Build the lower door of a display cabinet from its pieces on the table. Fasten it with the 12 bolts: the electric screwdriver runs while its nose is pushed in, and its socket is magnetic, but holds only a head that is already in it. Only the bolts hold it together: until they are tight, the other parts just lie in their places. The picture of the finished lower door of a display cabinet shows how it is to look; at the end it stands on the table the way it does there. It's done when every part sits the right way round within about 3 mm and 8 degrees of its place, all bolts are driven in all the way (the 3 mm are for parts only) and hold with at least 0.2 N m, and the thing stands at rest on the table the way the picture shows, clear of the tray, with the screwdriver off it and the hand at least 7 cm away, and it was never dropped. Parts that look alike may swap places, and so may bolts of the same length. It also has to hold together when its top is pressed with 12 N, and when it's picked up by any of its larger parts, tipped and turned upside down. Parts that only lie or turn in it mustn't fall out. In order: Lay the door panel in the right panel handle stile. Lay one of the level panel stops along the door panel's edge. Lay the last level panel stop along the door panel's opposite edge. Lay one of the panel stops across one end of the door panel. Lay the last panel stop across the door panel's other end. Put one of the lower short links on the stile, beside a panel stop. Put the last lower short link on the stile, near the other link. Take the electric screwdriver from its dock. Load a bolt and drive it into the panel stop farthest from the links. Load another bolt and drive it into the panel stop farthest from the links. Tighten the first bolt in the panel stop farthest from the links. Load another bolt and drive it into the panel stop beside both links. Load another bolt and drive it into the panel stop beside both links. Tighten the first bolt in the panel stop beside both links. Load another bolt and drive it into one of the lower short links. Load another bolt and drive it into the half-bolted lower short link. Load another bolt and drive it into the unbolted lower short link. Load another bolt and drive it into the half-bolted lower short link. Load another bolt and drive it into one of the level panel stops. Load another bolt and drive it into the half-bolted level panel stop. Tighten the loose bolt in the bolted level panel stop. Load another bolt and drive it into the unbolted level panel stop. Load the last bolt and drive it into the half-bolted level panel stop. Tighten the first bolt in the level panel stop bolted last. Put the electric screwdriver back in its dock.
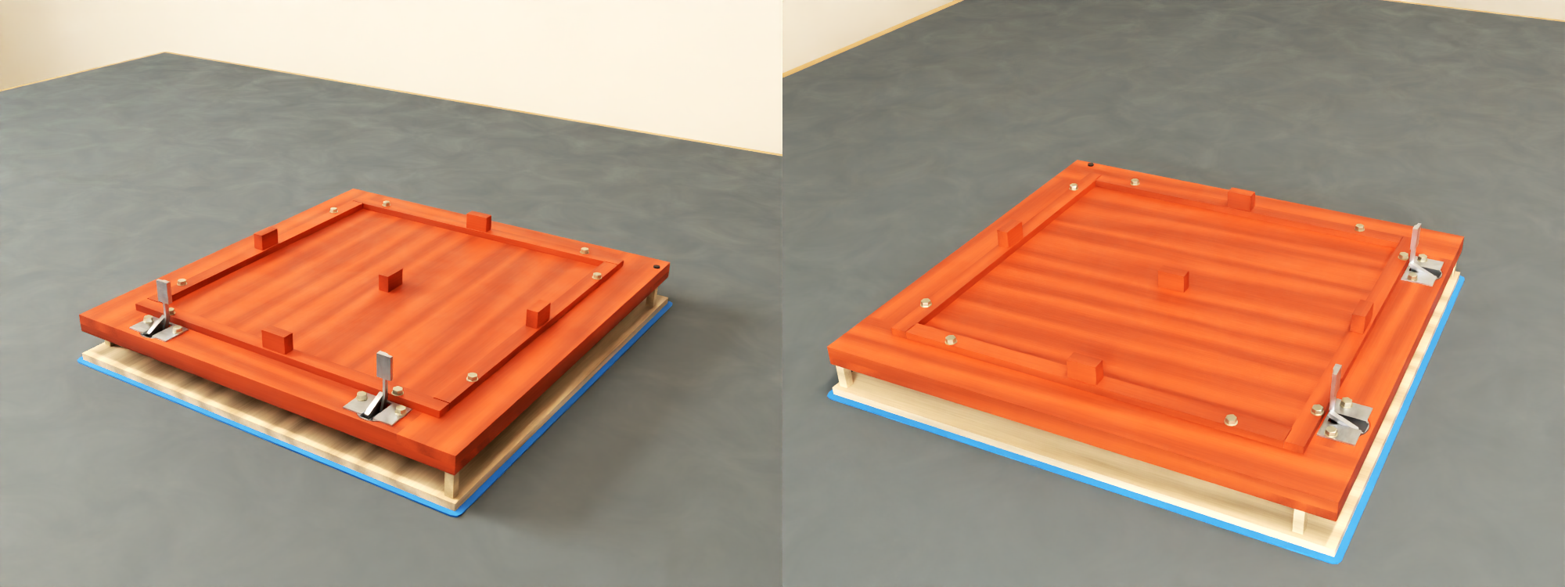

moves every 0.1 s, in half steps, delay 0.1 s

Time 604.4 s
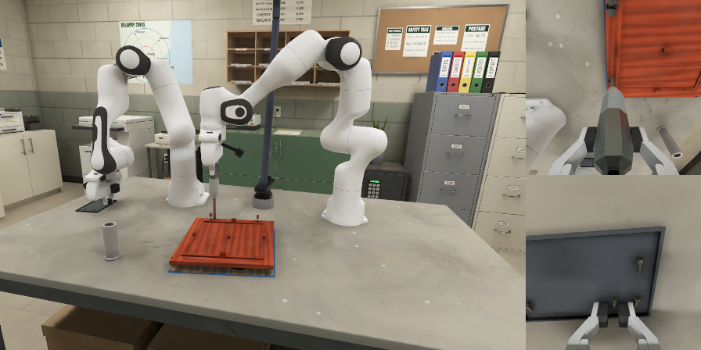C514 R327615570500600500515500599011e367464571 L456561514500600500498500400034e560456534

hold
hold
hold
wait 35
R500500500500500500489 L502506502
L502502502
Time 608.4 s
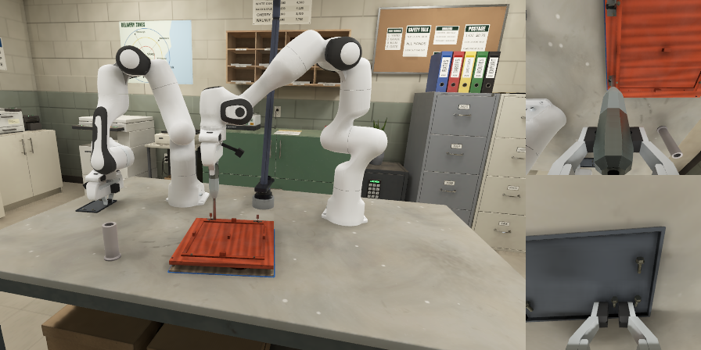C514 R327615570500600500515500599011e367464571 L456561514500600500498500400034e560456534

R500496500 L500492500
R500492500 L500482500
R502484498500502498500 L500470500
R505474489500506496500 L500454500
R508466477499516492500 L497444492
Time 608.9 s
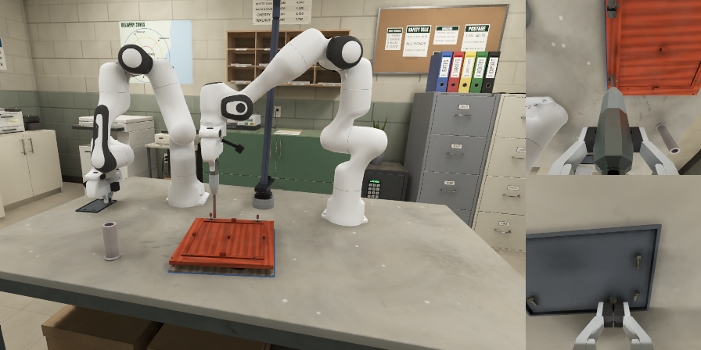C514 R327613570500600500516500599002e369463570 L456557514499600500498500400034e561456536

R514460458499528486500 L492438485
R524458443500540480500 L487428473
R535458430501548474500 L482420464
R543462423503552470500 L477416452
R544464419505554469500 L475416446
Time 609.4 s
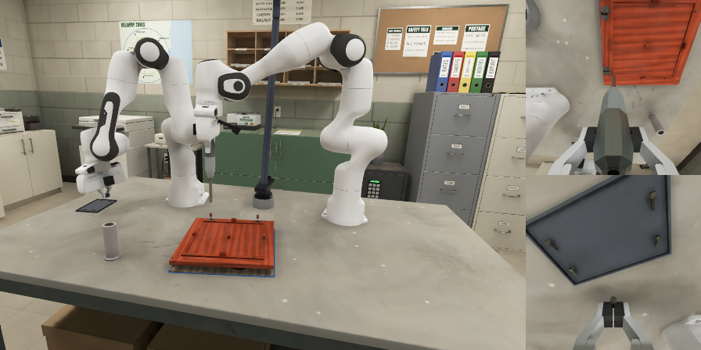C514 R334603556517599498548494587002e384456570 L453539508500600500498500400034e564454540

R548466419507554469500 L472420440
R552468420511554469500 L470422437
R557470422513552467500 L469426433
R559472424515552466500 L467428431
R561474426517550466500 L467438435e468528441
